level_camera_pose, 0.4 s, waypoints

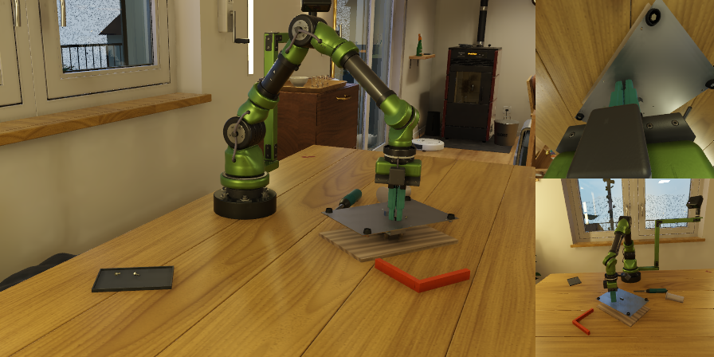R 287 404 1219, 0 100 0, -96 0 29, 6. Camera 1244, 0 26 97, 100 -1 0
R572601555500600500404500529006

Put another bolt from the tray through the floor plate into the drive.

R572602555500600500404500529000
